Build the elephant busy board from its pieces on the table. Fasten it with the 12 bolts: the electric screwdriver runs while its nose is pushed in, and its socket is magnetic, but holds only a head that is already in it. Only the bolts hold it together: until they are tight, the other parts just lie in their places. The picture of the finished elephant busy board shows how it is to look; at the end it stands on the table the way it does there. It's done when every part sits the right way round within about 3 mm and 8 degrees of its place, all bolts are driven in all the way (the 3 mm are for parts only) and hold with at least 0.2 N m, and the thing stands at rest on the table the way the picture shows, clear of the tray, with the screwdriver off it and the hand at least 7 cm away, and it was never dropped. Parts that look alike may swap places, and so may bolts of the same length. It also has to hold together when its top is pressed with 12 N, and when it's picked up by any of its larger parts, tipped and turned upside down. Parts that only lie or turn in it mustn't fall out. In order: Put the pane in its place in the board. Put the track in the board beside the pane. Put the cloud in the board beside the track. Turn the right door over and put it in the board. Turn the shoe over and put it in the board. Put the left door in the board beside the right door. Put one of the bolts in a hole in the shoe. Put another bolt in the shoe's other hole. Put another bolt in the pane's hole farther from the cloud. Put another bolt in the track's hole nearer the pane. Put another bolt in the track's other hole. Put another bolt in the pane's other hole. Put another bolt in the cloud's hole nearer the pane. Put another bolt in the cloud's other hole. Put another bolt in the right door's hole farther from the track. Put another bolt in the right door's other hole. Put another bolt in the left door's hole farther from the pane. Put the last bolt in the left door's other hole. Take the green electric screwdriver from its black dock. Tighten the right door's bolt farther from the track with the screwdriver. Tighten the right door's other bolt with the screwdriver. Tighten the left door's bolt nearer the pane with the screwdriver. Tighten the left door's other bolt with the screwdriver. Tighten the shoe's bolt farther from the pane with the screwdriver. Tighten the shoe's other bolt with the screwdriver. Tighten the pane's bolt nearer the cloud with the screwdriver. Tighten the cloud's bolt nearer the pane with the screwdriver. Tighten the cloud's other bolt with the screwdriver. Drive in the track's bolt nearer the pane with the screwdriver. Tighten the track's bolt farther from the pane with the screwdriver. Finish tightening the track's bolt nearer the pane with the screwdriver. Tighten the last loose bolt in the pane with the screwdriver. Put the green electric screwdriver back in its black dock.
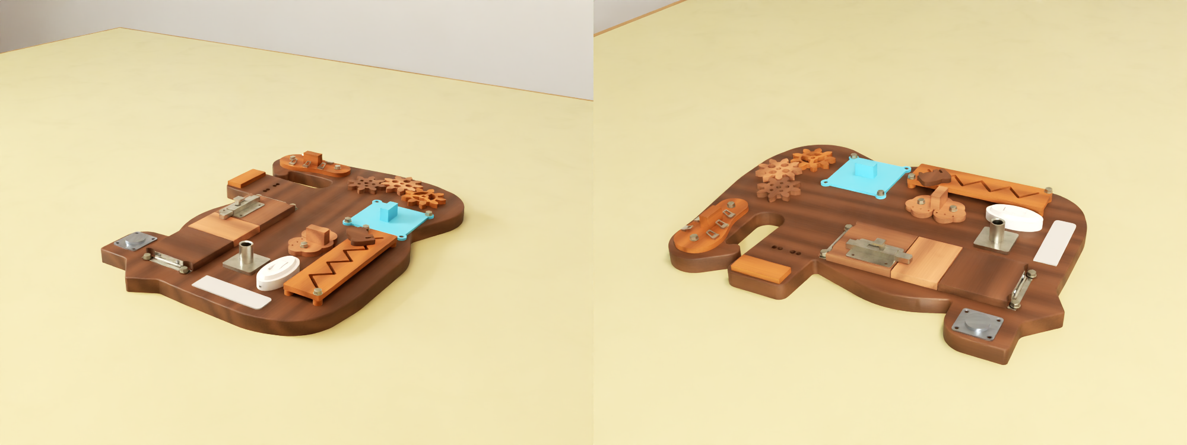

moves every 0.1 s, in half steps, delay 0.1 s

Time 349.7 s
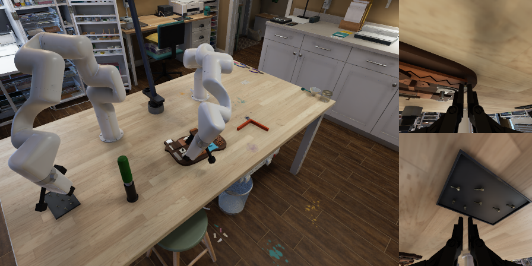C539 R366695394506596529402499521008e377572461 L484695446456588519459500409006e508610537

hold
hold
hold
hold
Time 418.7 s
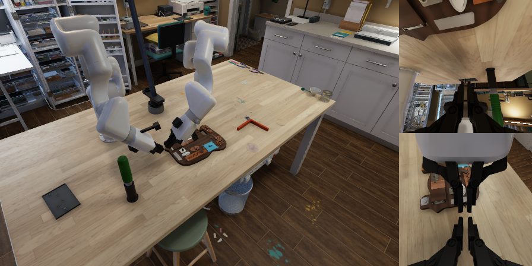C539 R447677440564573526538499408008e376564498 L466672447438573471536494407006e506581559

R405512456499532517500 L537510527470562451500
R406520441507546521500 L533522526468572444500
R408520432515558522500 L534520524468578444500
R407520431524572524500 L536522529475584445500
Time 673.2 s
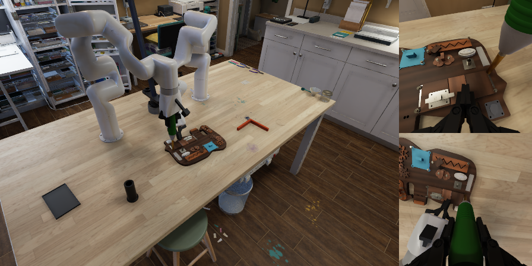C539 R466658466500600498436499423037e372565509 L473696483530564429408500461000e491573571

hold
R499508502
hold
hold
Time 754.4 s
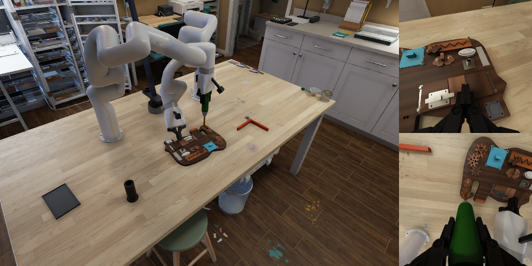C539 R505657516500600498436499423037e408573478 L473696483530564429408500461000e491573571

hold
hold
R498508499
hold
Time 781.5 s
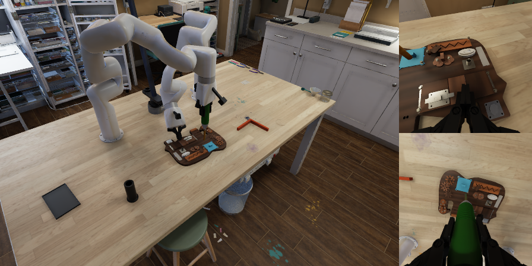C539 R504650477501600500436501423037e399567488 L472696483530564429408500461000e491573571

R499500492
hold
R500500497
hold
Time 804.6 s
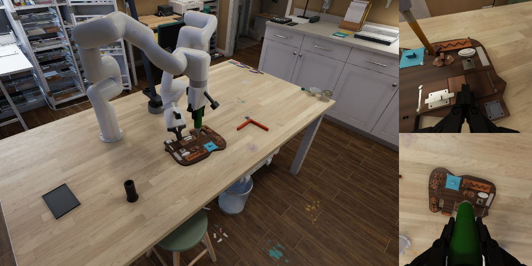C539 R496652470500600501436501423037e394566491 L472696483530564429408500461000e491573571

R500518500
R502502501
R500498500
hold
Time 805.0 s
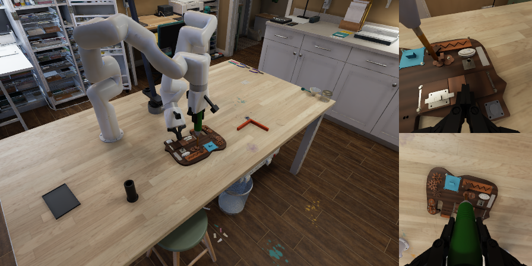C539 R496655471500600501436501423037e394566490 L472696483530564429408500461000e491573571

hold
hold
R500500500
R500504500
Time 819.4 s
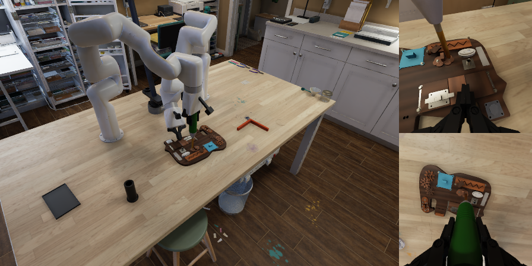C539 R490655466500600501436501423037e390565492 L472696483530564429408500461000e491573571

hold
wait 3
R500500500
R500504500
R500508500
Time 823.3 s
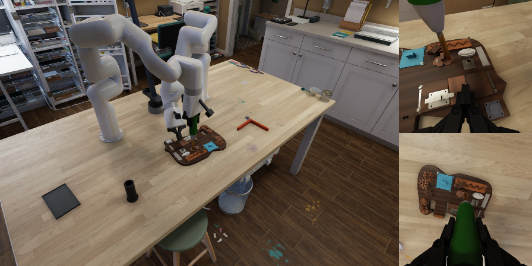C539 R491657466500600501436501423037e391565491 L472696483530564429408500461000e491573571

R497510500
hold
hold
hold
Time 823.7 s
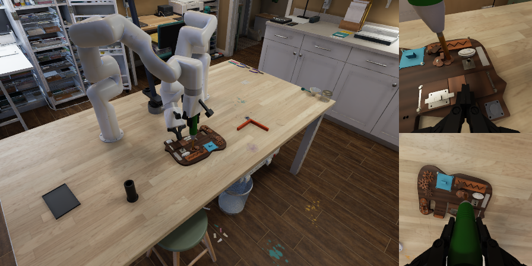C539 R491657466500600501436501423037e391565492 L472696483530564429408500461000e491573571

hold
R499510502
hold
hold
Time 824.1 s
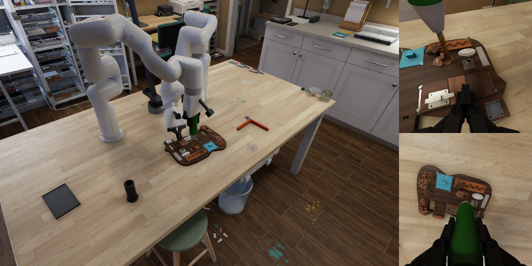C539 R491658466500600499436500423037e391565492 L472696483530564429408500461000e491573571

R497510500
R499512502
hold
hold
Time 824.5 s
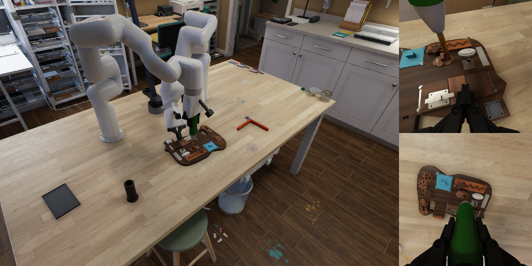C539 R491658466500600500436500423037e391565491 L472696483530564429408500461000e491573571

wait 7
R498504503
R498496503
R498490503
R499488502
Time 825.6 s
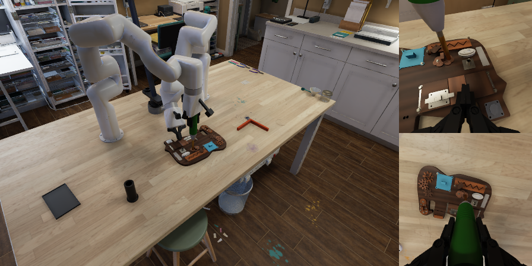C539 R491657466501600500436500423037e390565492 L472696483530564429408500461000e491573571

R499484502
hold
hold
hold
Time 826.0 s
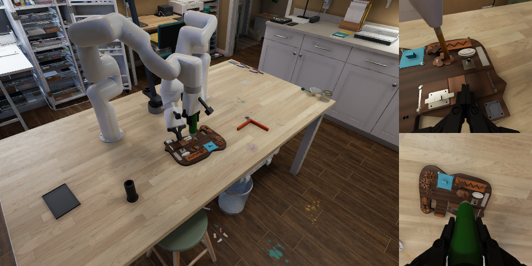C539 R490655466500600501436501423037e390565492 L472696483530564429408500461000e491573571

hold
hold
hold
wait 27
R500488500
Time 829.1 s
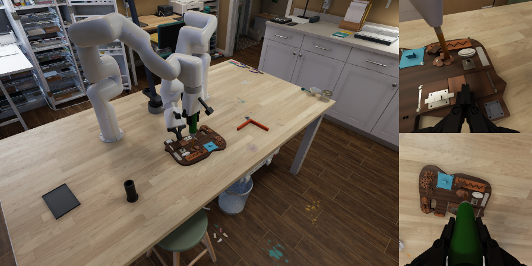C539 R490655466500600501436501423037e390565492 L472696483530564429408500461000e491573571

R500474500
R503470500
hold
hold
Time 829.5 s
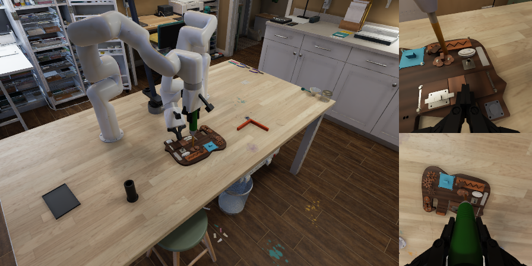C539 R490651466500600501436501423037e389565493 L472696483530564429408500461000e491573571

hold
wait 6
L500522503503500500514
hold
R504496501 L502518501
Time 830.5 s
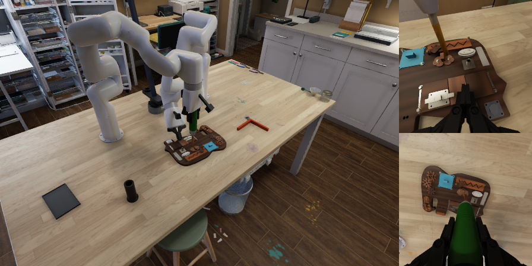C539 R491651466501600501436501423037e389565493 L472696483530563429408500461000e491573571

R522492502 L503512502503502502508
R542486505 L510502503
R558484508 L513482503503498500500
R556484506 L519466492501496498491
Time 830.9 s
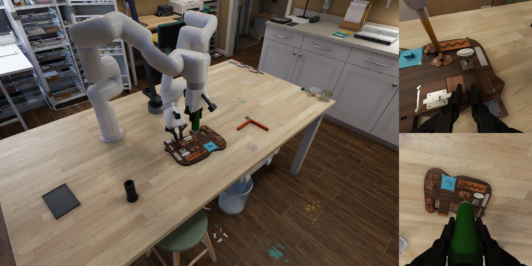C539 R496650467500600501436501423037e395566490 L472695483529564429407500462009e492572572

R542492502 L538462469500490500500
R524498501 L558480456500486500495
R513502500 L565496450500484500500
R507500501 L555510459500488500500
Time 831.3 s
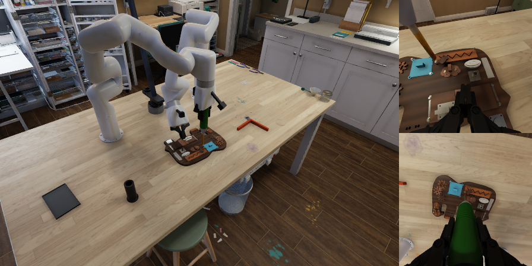C539 R504649468500600501436501423037e400568487 L481690476535564432411500455000e495572572

R506498499 L533524475500492500500
L513532490
L500524497
R502496501
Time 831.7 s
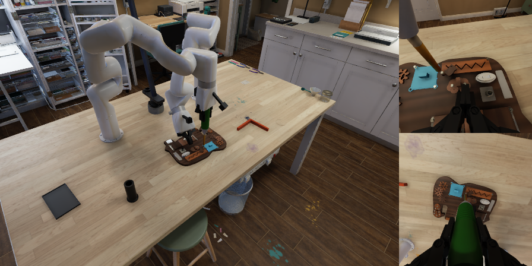C539 R505650468500600501436501423037e401568487 L487695472538565434413500450000e495575566

hold
hold
hold
hold
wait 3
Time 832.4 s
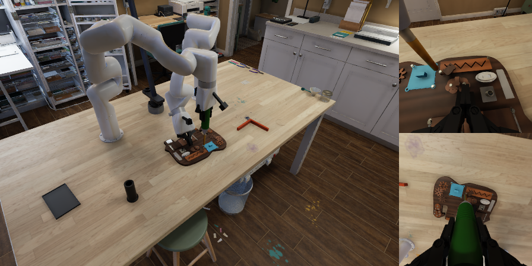C539 R505650468501600501436501423037e401568487 L487695472538564433413500451000e495575566

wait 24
L500504500
L500508500
L500512500502500501500
L500514500
L500514500
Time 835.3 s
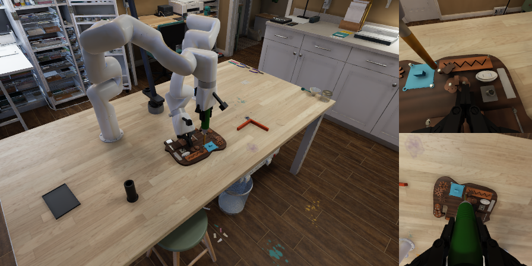C539 R505650468501600501436501423037e401568487 L487697472538565434413500451000e495576565

L500516500
L500520500
L500522500
L500524500
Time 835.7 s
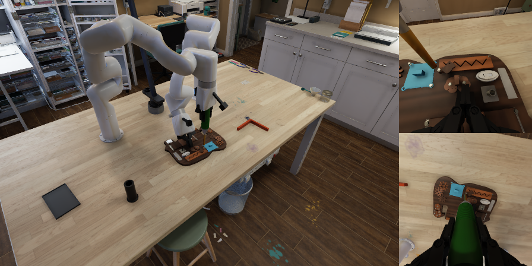C539 R505649468501600501436501423037e401568487 L487697472538564433413500450000e495576565

hold
L500526500502502501500
hold
L500524500
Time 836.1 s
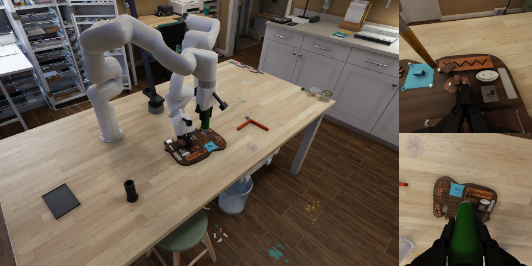C539 R505649468501600501436501423037e401568487 L487697472538564433413500450000e495576565

hold
hold
hold
L500522500
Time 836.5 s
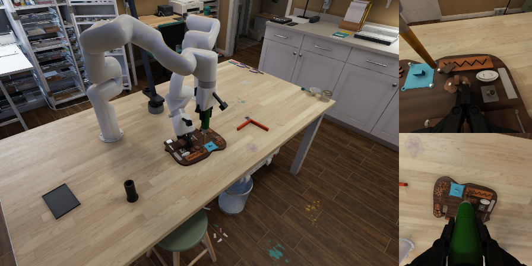C539 R505649468501600501436501423037e401568487 L487697472538564433413500450000e495576565

hold
hold
hold
hold
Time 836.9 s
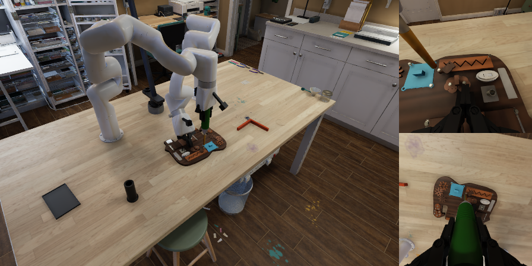C539 R505649468501600501436501423037e401568487 L487697472538564433413500450000e495576565

hold
hold
Le529512480
hold
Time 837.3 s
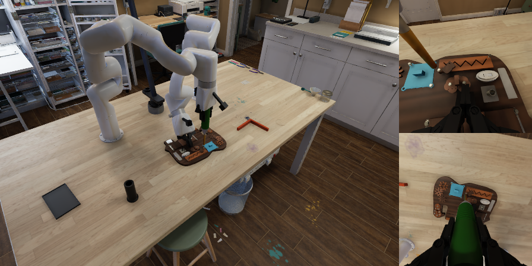C539 R505649468501600500436501423037e401568487 L487697472538564433413500450000e496576564

hold
hold
hold
hold
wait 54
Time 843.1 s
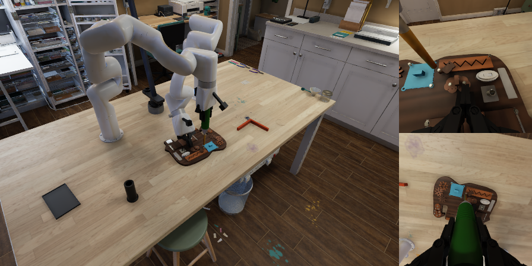C539 R505649468501600501436501423037e401568487 L487697472538564433413500451000e498577564

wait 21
R500508500
R500522500498500499500
R497532500496500499500
R499520502
hold
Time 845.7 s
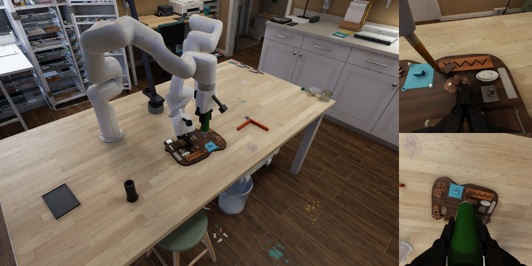C539 R505654468501600498436500423037e401568487 L487697472538564433413500451000e498577564

R499502502
hold
hold
hold
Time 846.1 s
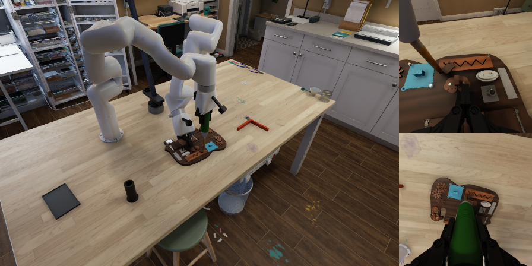C539 R505655468502600498436500423037e401568487 L487697472538564433413500451000e498577564

hold
R501498498
hold
hold
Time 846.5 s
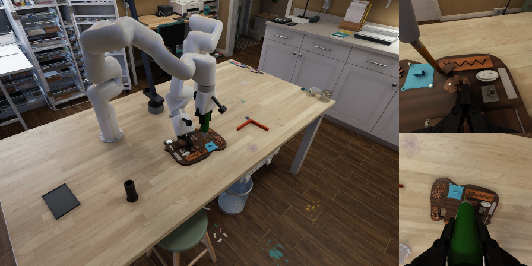C539 R505655468501600499436500423037e401568486 L487697472538564433413500451000e498577564

R501498498
hold
hold
hold
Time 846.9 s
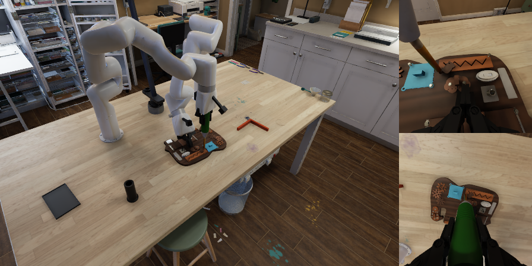C539 R505655468501600499436500423037e402568486 L487697472538564433413500451000e498577564

hold
hold
R500500500
hold
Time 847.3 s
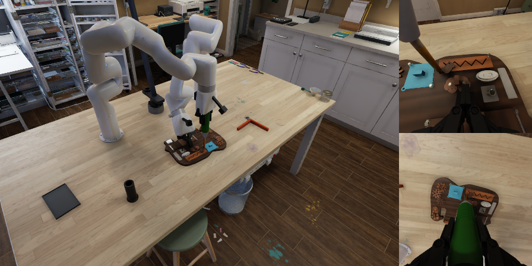C539 R505655468501600499436500423037e402568486 L487697472538564433413500451000e498577564

R500502500
R500504500
R500506500
R499508502
R499508502
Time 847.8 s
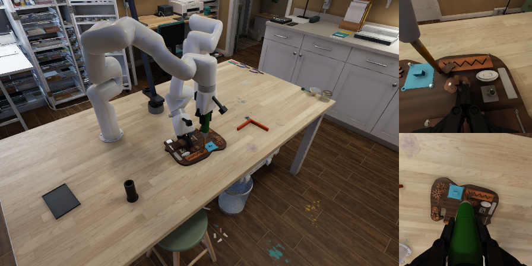C539 R505655468501600499436500423037e402568486 L487697472538564433413500451000e498577564

R500508500
R500508500
hold
hold
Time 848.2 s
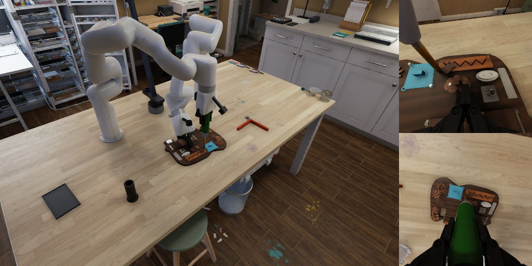C539 R505655468501600499436500423037e402568486 L487697472538564433413500451000e498577564

R498508499
hold
hold
hold
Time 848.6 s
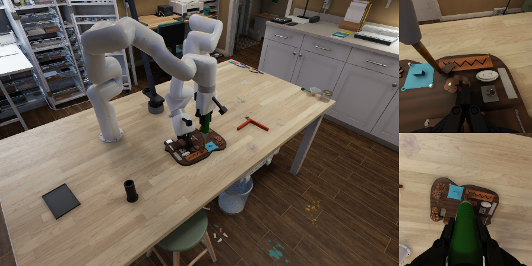C539 R505655468501600499436500423037e402568486 L487697472538564433413500451000e498577564

hold
hold
hold
hold
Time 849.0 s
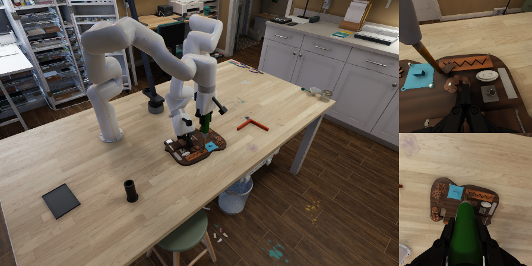C539 R505655468501600499436500423037e402568486 L487697472538564433413500451000e498577564

hold
hold
hold
hold
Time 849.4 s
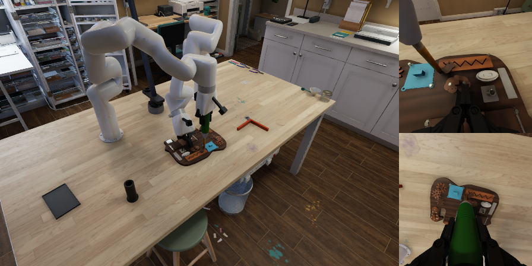C539 R505656468501600499436500423037e402568486 L487697472538564433413500451000e498577564

hold
hold
hold
hold
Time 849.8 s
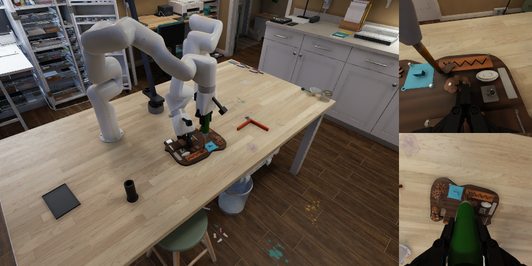C539 R505656468501600499436500423037e402568486 L487697472538564433413500451000e498577564

hold
hold
hold
hold
